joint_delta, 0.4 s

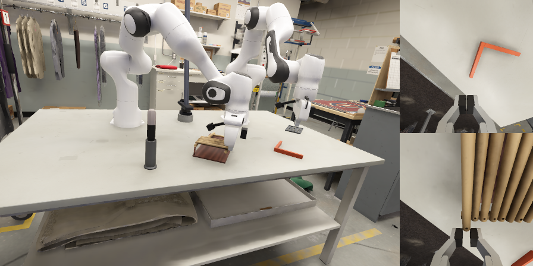R joints 9 42 27 103 -27 41 -3, 600 5 78, 1 1 -100, -80 59 0, 10. L joints 21 13 -17 129 6 39 52, 598 321 171, 0 0 -100, -80 61 0, 1. Camera 1293 -425 406, -87 36 -33, 35 93 10

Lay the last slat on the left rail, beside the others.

R501501499500499498501497 L501500500500498500501504
